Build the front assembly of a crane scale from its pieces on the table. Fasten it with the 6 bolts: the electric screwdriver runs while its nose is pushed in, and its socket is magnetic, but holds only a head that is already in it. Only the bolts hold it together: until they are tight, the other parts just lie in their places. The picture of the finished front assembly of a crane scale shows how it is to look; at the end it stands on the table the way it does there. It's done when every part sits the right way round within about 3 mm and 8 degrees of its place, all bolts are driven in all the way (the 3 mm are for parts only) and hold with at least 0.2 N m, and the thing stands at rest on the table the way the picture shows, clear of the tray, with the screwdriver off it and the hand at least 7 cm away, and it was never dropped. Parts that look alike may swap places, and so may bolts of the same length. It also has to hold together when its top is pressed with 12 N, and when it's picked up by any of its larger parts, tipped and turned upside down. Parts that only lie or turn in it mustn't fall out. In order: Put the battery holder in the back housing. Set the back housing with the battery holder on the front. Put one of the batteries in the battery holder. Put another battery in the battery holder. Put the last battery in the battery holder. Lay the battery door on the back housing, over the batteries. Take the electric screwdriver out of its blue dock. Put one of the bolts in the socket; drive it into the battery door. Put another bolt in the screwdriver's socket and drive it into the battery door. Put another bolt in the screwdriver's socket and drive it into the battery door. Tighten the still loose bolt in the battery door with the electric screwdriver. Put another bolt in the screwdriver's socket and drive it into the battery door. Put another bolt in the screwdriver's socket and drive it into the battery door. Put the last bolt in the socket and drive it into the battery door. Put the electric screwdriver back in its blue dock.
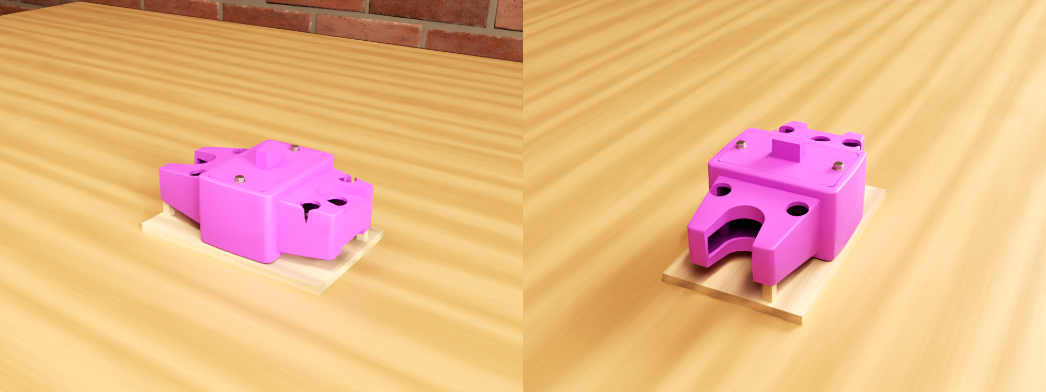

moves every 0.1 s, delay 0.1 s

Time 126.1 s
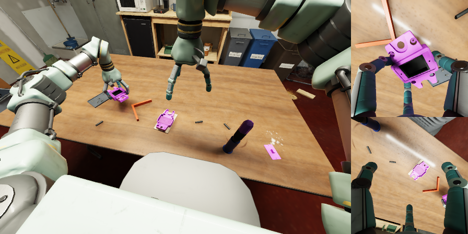C551 R512562332500600499402500522142t500418647i571541647m429541647e575515299 L420612383499600500434499425078t500559646i533474646m468475646e401558315

Lt498486500 B500457500
Lt498486500 B499464499
Lt498486500 B500471499
Lt498486500 B500479500
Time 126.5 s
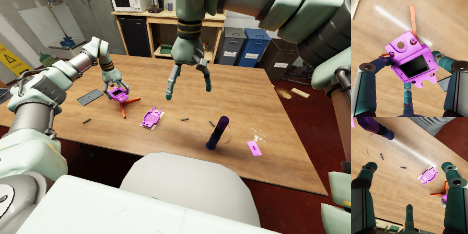C551 R511562337500600499402500522142t500418647i571541647m429541647e572514304 L419612388499600500434499425078t500559646i533474646m468475646e398558321

Lt498486500 B500486500
Lt498486500
Lt498486500
Lt498486500
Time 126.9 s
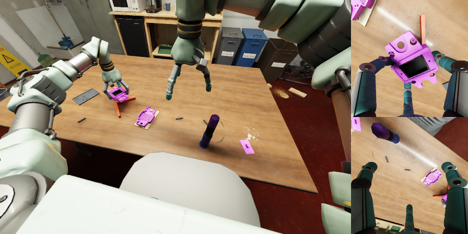C551 R507563338500600499402500521142t500418647i571541647m429541647e568515307 L415612389499600500434499425078t500559646i533474646m468475646e393559322

Lt498486500
Lt498486500
Lt498486500
Lt498486500
